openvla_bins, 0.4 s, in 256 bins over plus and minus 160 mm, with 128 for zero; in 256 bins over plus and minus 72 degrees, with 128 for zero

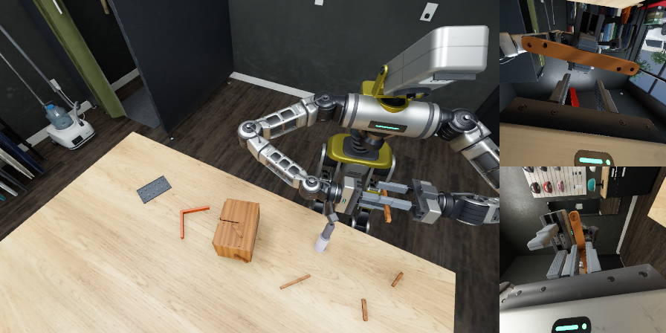R 384 107 700, 96 20 -21, -1 75 67, 13. L 364 71 662, -96 -20 20, -28 64 -71, 45. Base. Camera 1000, -3 -62 -78

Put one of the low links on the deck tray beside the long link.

133 129 127 128 127 126 0 133 130 126 128 127 127 104 128 128 128
